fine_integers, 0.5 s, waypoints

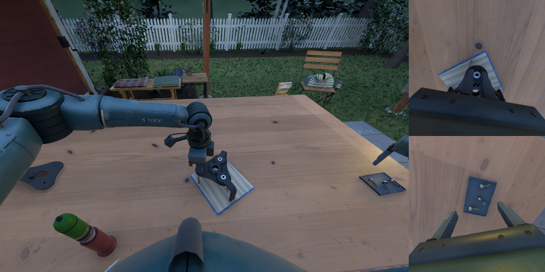R 354 -694 77, 0 0 -100, -86 -51 0, 90. L 423 -18 85, 0 -1 -100, 98 -19 0, 15. Base. Head -5 41. Camera 113 -7 498, 75 -6 -66, -8 -100 0
35369,-69399,7666,-27243,15616,23,9032,42307,-1788,8500,24186,19940,-27,1516,0,0,0,-832,7167

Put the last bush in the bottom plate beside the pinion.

35366,-69398,7668,-27246,15614,26,9032,42310,-1790,8258,24191,19936,-32,3017,-17,-14,-1,-830,7164
